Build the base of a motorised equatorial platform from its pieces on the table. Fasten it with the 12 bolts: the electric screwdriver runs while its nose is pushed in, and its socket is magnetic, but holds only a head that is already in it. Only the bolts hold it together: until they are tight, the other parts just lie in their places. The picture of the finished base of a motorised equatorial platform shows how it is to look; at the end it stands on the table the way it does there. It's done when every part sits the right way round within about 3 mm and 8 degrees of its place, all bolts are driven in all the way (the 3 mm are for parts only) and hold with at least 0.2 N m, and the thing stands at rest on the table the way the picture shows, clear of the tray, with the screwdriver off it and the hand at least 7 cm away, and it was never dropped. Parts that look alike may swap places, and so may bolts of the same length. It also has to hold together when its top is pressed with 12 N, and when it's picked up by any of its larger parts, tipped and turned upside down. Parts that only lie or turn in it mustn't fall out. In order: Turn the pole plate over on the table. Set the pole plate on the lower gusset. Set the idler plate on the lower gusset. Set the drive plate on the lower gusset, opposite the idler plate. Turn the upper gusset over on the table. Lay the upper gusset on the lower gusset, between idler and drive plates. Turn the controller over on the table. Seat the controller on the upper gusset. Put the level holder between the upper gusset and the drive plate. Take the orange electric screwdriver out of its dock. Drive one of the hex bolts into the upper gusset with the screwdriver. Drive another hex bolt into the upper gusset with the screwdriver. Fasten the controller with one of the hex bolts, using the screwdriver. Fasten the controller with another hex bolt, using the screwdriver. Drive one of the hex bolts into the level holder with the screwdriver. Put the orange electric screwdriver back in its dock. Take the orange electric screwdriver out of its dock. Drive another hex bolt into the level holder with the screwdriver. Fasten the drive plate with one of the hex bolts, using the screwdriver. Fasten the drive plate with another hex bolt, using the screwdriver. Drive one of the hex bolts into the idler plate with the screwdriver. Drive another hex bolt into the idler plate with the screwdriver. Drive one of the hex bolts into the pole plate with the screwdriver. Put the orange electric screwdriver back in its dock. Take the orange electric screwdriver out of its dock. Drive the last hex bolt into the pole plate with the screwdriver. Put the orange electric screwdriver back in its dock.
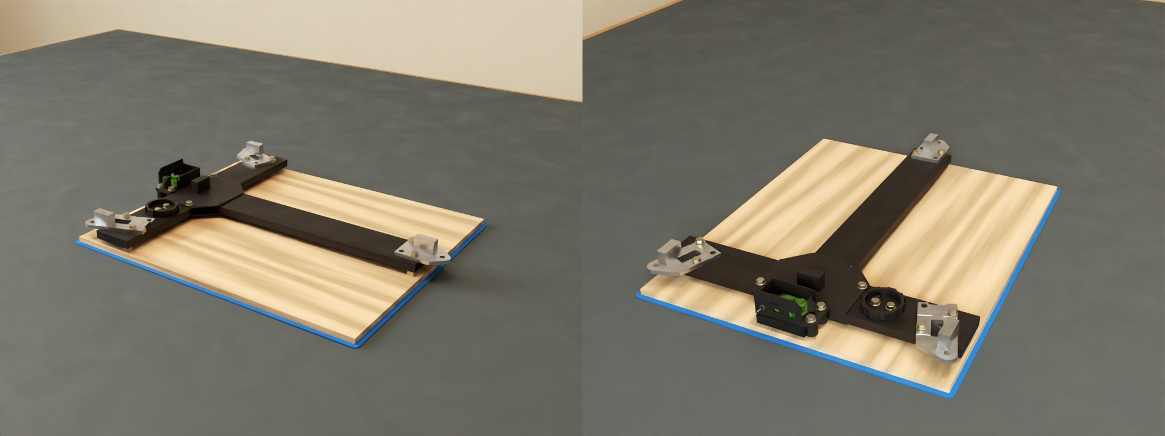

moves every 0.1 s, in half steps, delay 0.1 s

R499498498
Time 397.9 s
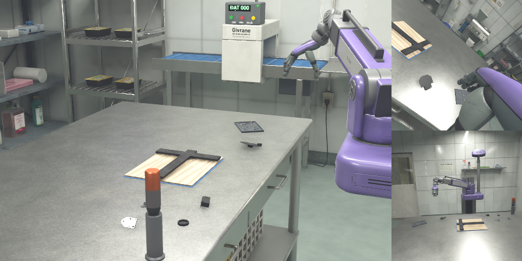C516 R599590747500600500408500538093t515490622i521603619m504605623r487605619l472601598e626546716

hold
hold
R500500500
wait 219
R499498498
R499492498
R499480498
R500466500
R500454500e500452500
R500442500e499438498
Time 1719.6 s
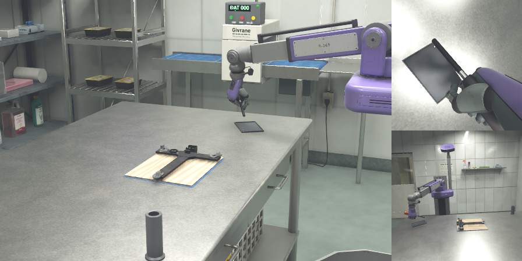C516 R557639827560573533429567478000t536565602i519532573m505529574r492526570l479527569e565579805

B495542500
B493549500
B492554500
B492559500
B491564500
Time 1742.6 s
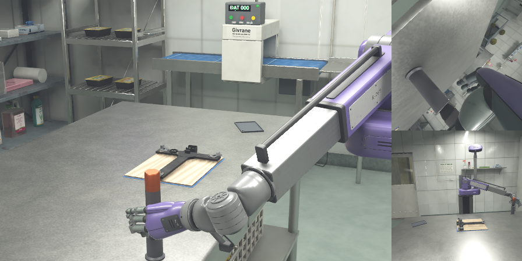C516 R479629530472516595409529469091t515494622i521600620m504601623r487601620l472599600e534601509

R480500565
R479498568
R483498557
R488498541
R493498528
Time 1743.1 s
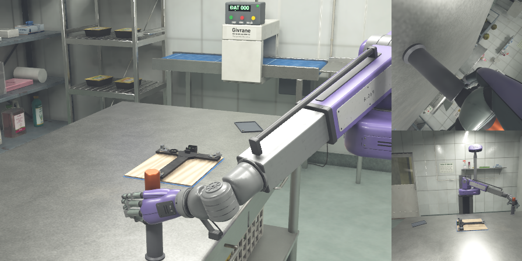C516 R474629547470516594408522466091t515494622i521600620m504601623r487601620l472599600e532603525

R495498522
R496498515
hold
hold
hold
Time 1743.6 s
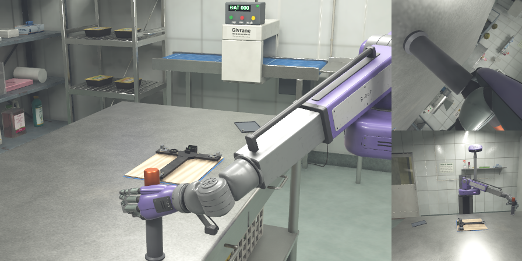C516 R472629551469516594408522466091t515494622i521600620m504601623r487601620l472599600e530603529

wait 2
Ri500499500
Rt502507501i500487503m500495501
Rt509520502i500461497m500472498r500483501l500494503
Rt516551493i499442477m501447483r501453493l502470506
Rt513559483i498448453m501440461r503435468l507442491
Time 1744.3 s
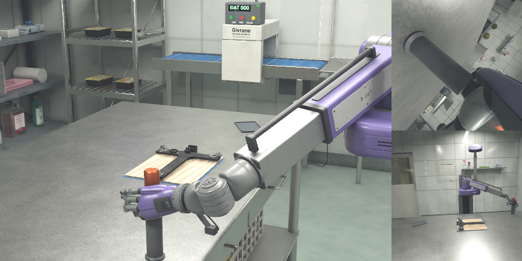C516 R472629551469516594408522466055t521508624i521572622m505583623r487591621l472595602e530603529

Rt509541484i498472461m499458456r504446451l509442469
Rt505518489r502473458l504461461
Rt502512493i499495483m501495487r501493478
Rt500510494i499496485m501498493r501498491l503497487
Rt499510494i499496486m501499495r501499491l503498489
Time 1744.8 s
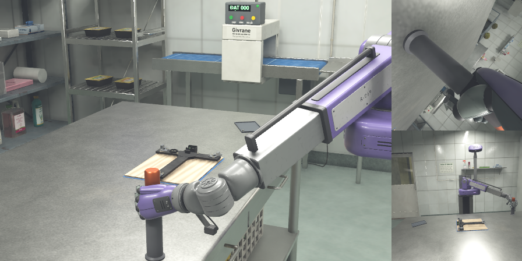C516 R472629552470516594408522467000t537555608i519535581m505530579r491527576l479531575e530603529

Rt498509494i500496488m500499495r501499490l502498488
R503494496t499507495i500497488m500499494l503498487
R503486496t498507495m500499494l503498487
R503470496t498508495m500499494r500499490l503498486
R503454496498500501500t497508495r499500489l503499485
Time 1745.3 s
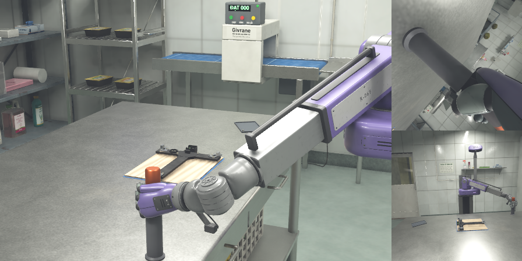C516 R472628552469516594408522466000t535563603i519533576m506529575r492527574l480530573e530602529

R503434496t498508495i500497490m500499494r499500489l503499484
R502410499t498508495r499500488l503499483
R502398499i500497489r500499489l503499482
R502400499r500499488l503499481
R501412497m500499494r500499487l503499480
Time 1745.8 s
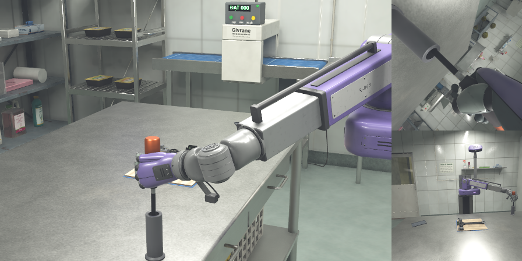C516 R472608552469515594409522466000t535565602i519533576m506529575r492527573l480530573e531587530

R501430497i500496489l503499479
R503456501i501496489r500499486l503500478
R502478504i501496488
Rr499500485l503500478
Ri500496488l503499477
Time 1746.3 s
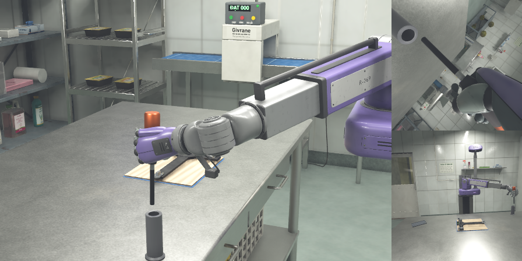C516 R472596551469516594408521466000t535566601i519533575m506529574r492526572l480530572e532574530

Ri500495488r499500484
Ri500495487
hold
Rt497507497m499500494r500500483
Ri500495486l503499476
Rr499501482
hold
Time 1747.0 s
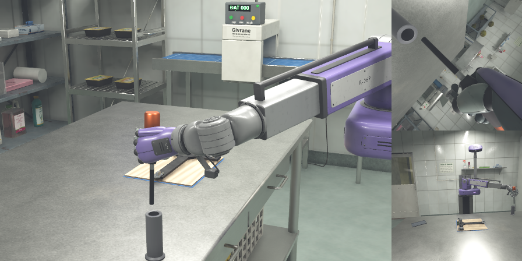C516 R472596552469516594408521466000t535565602i519532575m505529574r492526572l480529572e532574530

Rl503499475
Ri500495485r500501481
Rt498507495m500500494l502499475
Rl502499474
Rt498507494r499502480
hold
Rl503500474
Ri501496484m501500494
hold
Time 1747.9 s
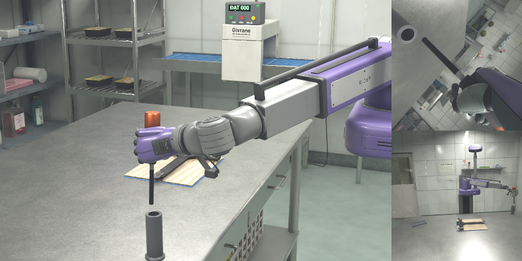C516 R472596552469516594408521466000t535566601i519531574m506529574r492526571l480528571e532574530

Rt497506497
hold
hold
hold
Ri500496484m499500495r500502479
Rt498506497
hold
hold
Ri500496483
hold
hold
hold
Rt497506496i501497483
Rm500500495
Rr499501479
Rl502499475
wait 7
Ri501497482
hold
hold
Rt498505496l502500475
Rm501500496
hold
hold
Ri500497482
Rt498504498m500500496
Rl501499475
Rm499500496
hold
R501494502
R501490502t499504498l502500475
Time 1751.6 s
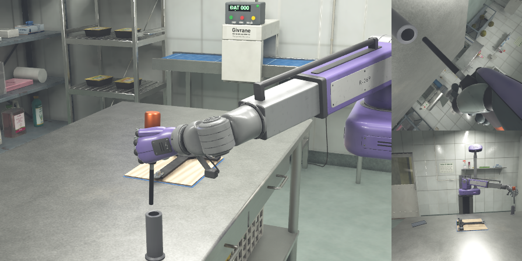C516 R472596552469516594408521466000t535566601i519531574m506529574r492525571l480528571e532574530

R502484499
R502476499
R501470502t498504498
R501470502
R503474501
